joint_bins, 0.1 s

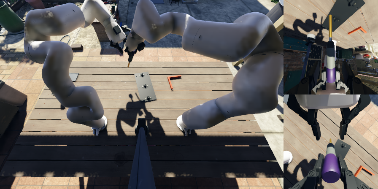R joints 24 -7 21 111 4 53 2, 430 60 357, 27 28 -92, 67 -74 -3, 34. L joints -7 23 18 80 35 109 58, 489 118 333, -58 -54 -62, 69 -72 -2, 56. Camera -97 0 788, 46 0 -89, 0 -100 0

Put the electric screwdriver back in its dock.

128 128 128 128 128 128 128 0 128 128 128 128 128 128 128 160
